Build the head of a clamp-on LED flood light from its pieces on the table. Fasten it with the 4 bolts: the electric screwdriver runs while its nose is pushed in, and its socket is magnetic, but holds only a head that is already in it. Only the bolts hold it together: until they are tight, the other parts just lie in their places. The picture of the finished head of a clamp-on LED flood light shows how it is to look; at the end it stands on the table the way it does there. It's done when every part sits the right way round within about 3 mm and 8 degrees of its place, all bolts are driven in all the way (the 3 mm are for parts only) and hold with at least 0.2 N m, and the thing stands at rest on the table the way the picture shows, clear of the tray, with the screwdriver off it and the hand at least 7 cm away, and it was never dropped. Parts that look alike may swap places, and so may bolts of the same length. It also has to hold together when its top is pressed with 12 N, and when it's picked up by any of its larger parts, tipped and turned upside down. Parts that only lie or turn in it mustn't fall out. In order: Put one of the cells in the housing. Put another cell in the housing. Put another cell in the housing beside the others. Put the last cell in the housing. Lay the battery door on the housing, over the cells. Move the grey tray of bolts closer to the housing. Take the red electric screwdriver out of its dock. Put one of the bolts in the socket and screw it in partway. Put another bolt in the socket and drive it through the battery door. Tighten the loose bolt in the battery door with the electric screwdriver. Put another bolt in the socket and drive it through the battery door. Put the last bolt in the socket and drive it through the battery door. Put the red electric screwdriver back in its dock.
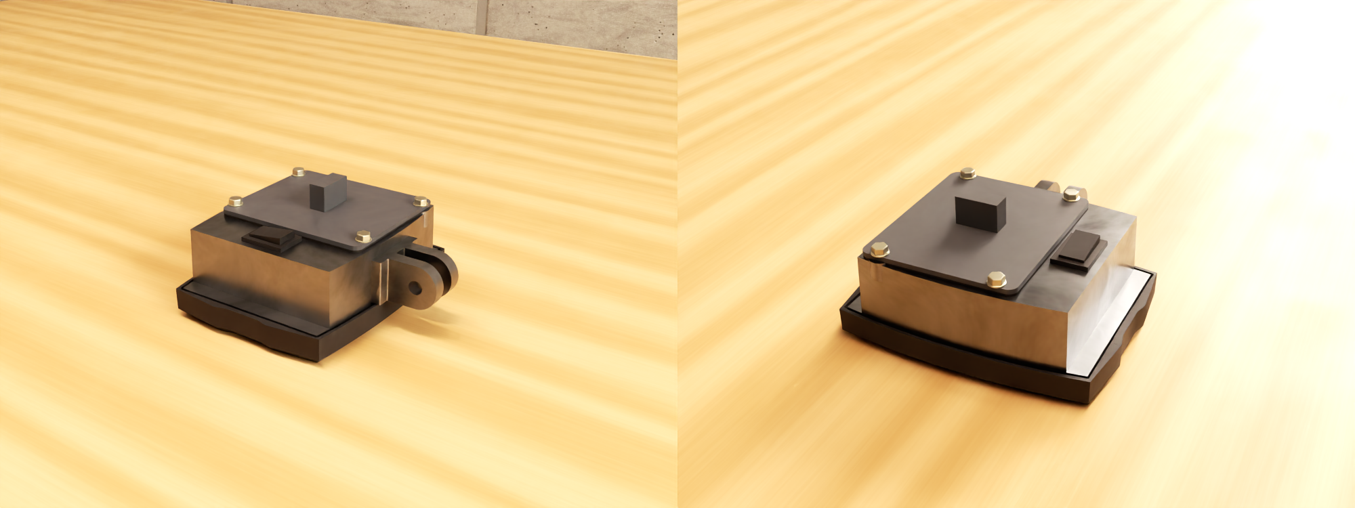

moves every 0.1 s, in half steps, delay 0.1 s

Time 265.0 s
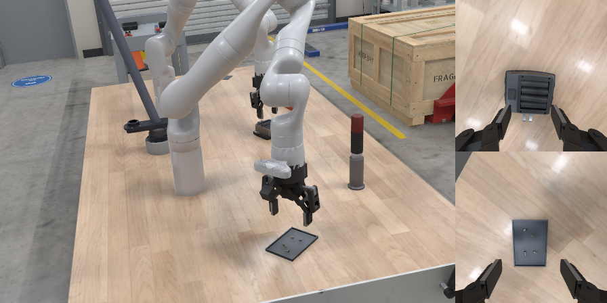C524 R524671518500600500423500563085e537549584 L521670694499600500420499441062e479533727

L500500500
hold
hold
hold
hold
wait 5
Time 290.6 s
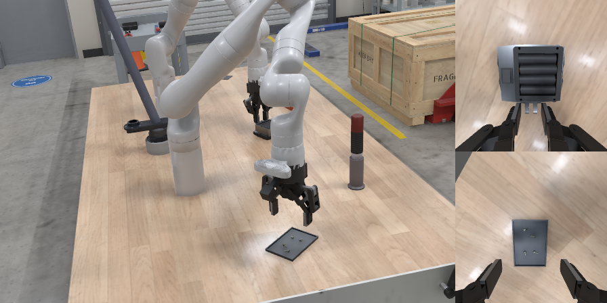C524 R524671518500600500423500563085e537549584 L516679703500600500418500442032e482534731

hold
L500500500
L500498498500500500480
hold
hold
L500500500
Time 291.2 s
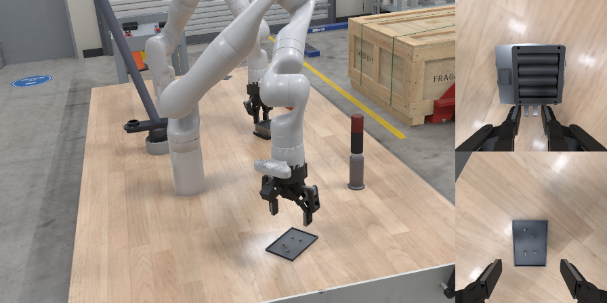C524 R524671518500600500423500563085e537549584 L516679703500600500418500442030e482534731

hold
hold
hold
L500500500500500500490
hold
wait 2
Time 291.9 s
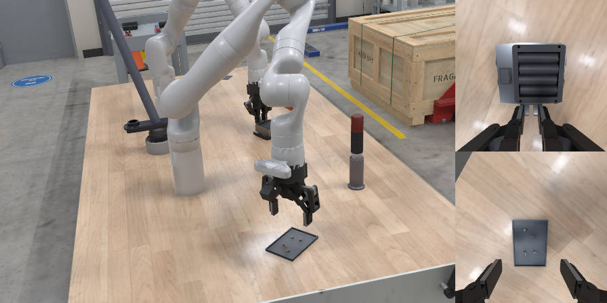C524 R524671518500600500423500563085e537549584 L516679703500600500418500442020e482534731

hold
hold
hold
hold
hold
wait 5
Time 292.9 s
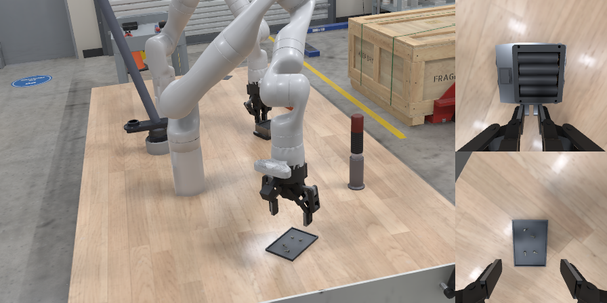C524 R524671518500600500423500563085e537549584 L516679703500600500418500442020e482534731

L500498500500496500500
L497498497500488500500
L491500494500478500500
L488500489500470500500
L485498484500466500500
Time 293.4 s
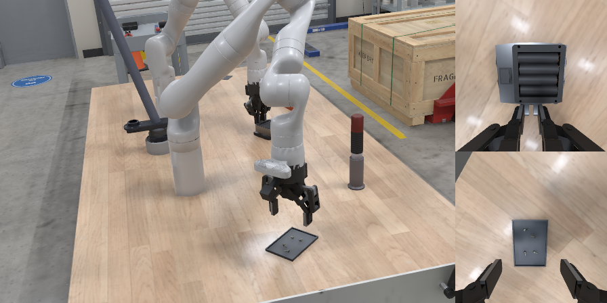C524 R524671518500600500423500563085e537549584 L514679702500600500428500431020e481534728

L489498485500468500500
L492498490500474500500
L497498495498484500500
hold
L500500500500498498515
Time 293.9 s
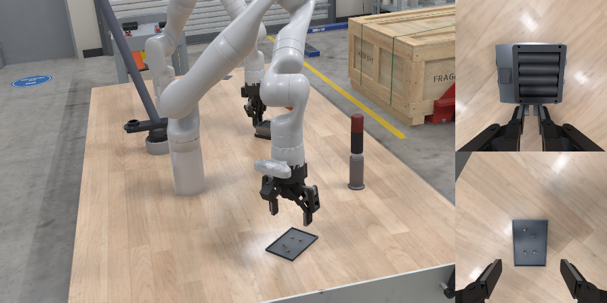C524 R524671518500600500423500563085e537549584 L512679699499600500443499418020e479533725

L502500500500500498512
hold
hold
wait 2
L500498500
L500494500
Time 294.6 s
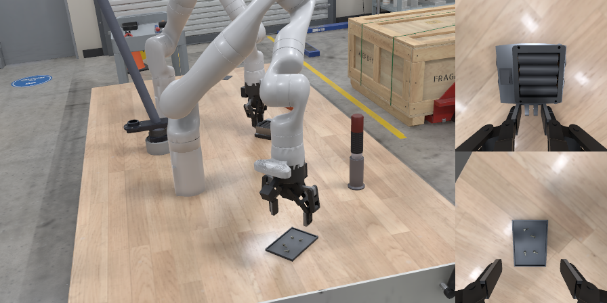C524 R524671518500600500423500563085e537549584 L512679699500600500443500418032e478533725

L500482500
L500468500
L500462500
L500466500
L498480502
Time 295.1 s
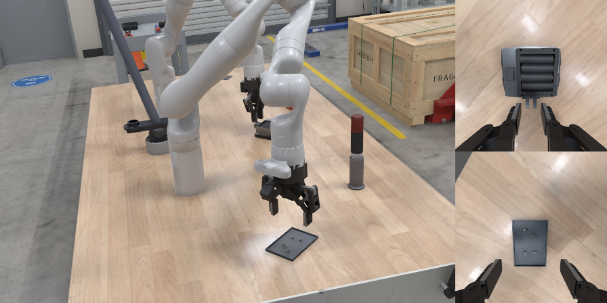C524 R524671518500600500423500563085e537549584 L512672699500600500443500418032e474529728

hold
hold
L500500500
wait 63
L499498504500498500500
L496492516500496500488
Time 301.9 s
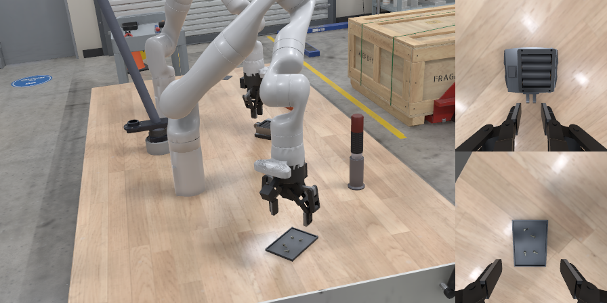C524 R524671518500600500423500563085e537549584 L512670700500600500443500418032e473529728

L492484533500490500500
L490480553500484500500
L487478575500478500500
L485482593500474502500
L482488598500474502500
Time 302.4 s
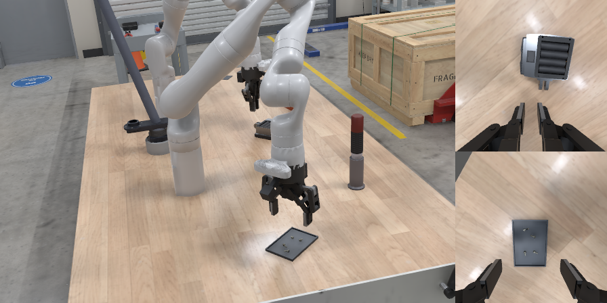C524 R524671518500600500423500563085e537549583 L510666713500600500455500411020e467523738

L479496600500472500500
L479500600500472500500
L481502600500472500500
L479504600500472500500
L477502599502472500500
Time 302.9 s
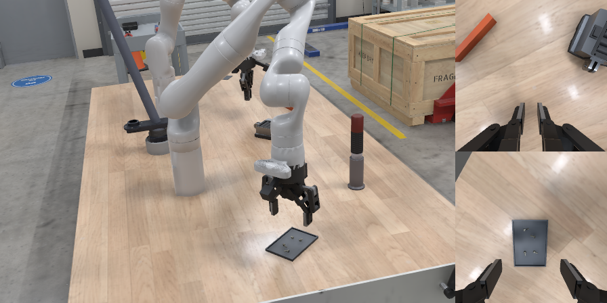C524 R524671518500600500423500563085e537549583 L504665739500600499479499402020e463519750

L477498599502472500500
L477494599500472500500
L476492603500470500500
L480492604500470500500
L482498607500472500500
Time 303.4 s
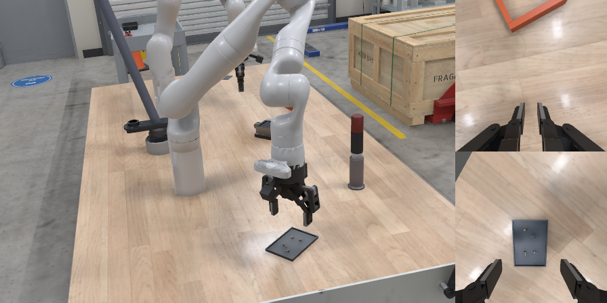C524 R524671518500600500423500563085e537549583 L498664767500600499506499400020e458517761

L484504607502472502500
L486504606502472502500
L489502604500472500500
L484498605500472500500
L482498607502472500500e514510536
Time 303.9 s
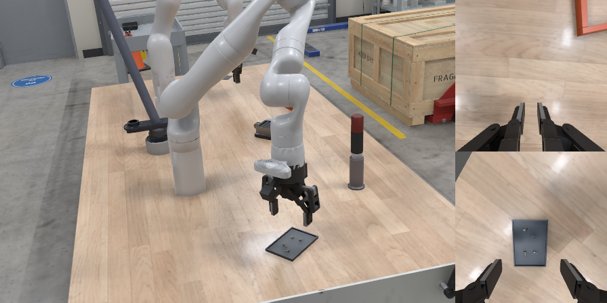C524 R524671518500600500423500563085e537549583 L495665792500600499529499404020e460518770

L480502604502472500500
L481504602500472500500
L482502598500470500500
L482500596500470500500
L480500596500472500500
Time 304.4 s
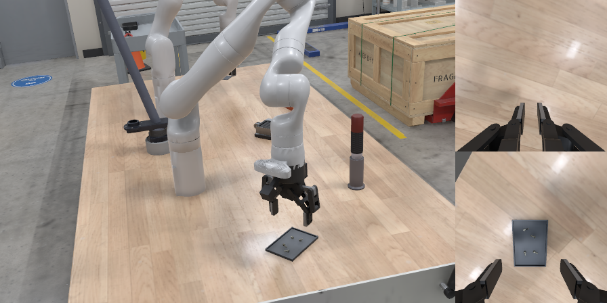C524 R524671518500600500423500563085e537549583 L490665822500600499556499417020e464523784

L479500600502472500500
L483500601502472500500
L485500601500472500500
L485502603500472500500
L483506603500472500500
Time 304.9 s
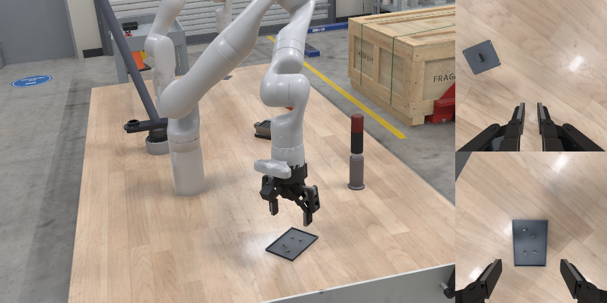C524 R524671518500600500423500563085e537549583 L485665849500600499576500435020e468530799

L481514600500472500500
L480522596500472498500
L482528588500476498500
L486528573502480500500
L490520553502486500500
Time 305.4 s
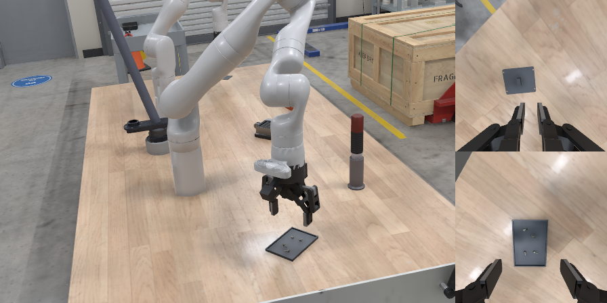C524 R524671518500600500423500563085e537549583 L480670874500600499589499455020e471541816

L495510530502492498500
L497502514
L500502502500500500500
hold
L500500500
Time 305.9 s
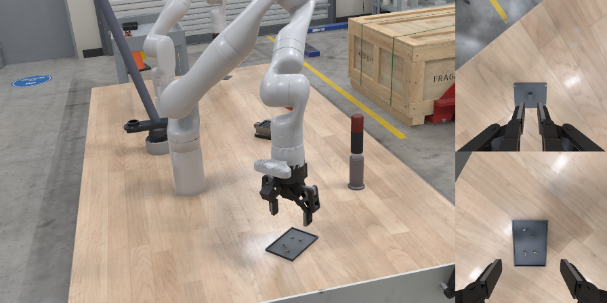C524 R524671518500600500423500563085e537549584 L479672879500600499591499460020e471544819

hold
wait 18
L500504500
L498508498
L497522497500498500500
L495534497
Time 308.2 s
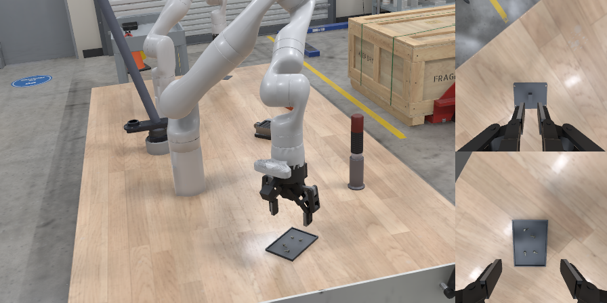C524 R524671518500600500423500563085e537549584 L479673879500600499591499460020e471544819

L495542497
L498538498e512518511
L500530498
L501524496
L502512500
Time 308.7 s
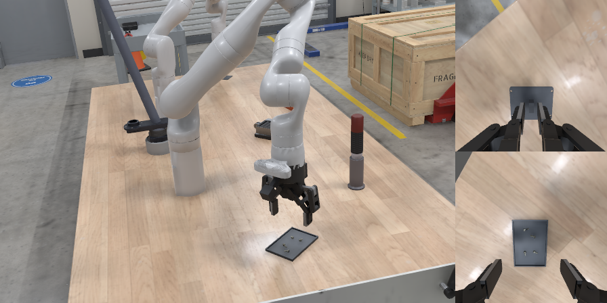C524 R524671518500600500423500563085e537549584 L478683878500600499592500460020e473549822

hold
hold
L500500500500500500487
hold
hold
hold
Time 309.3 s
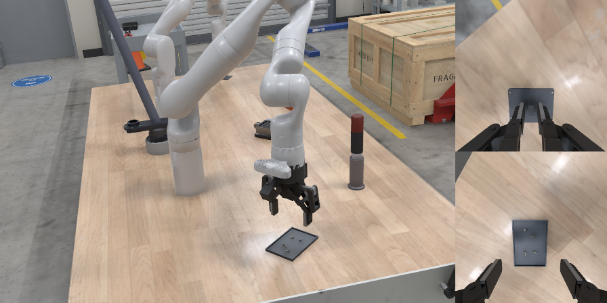C524 R524671518500600500423500563085e537549584 L479684879500600499592499460012e474549823

hold
hold
L500500500500500500497
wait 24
L500496500
L500492500
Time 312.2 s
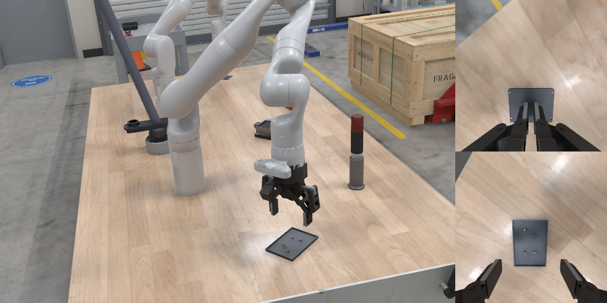C524 R524671518500600500423500563085e537549584 L479684879500600499592500460007e474549823

L501478496
L503466488
L509452471
L511448451500502500500
L517446434
